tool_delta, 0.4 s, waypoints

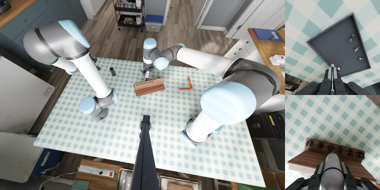R 41 662 520, -1 100 2, 88 0 48, 35. L -540 795 745, -20 93 31, -84 1 -55, 2. Camera 842, 0 91 42, 100 0 0

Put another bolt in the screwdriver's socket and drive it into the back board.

R500500506500499500491 L526469447504517495498
